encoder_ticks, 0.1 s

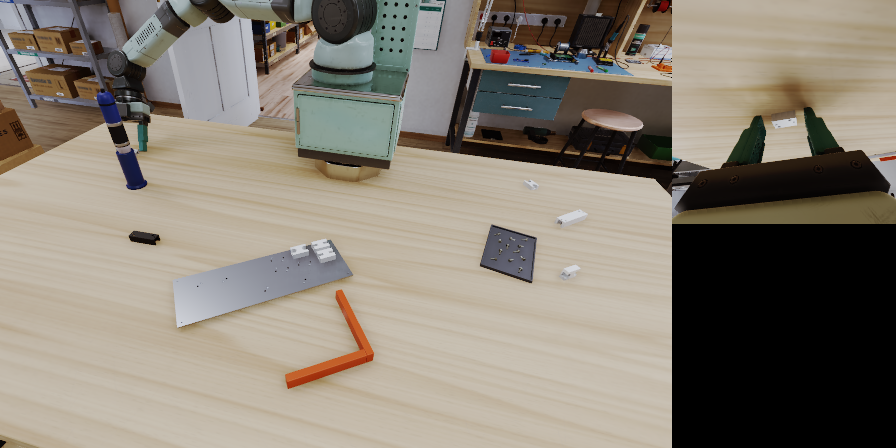R joints 105 84 34 55 -5 56 -109, 113 -620 779, 51 15 -85, -28 96 0, 54. Camera 897 161 1247, -77 -16 -61, -23 97 3
3238,3004,2434,2675,1988,2686,807,54

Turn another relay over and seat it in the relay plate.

3238,3004,2434,2674,1988,2686,807,18
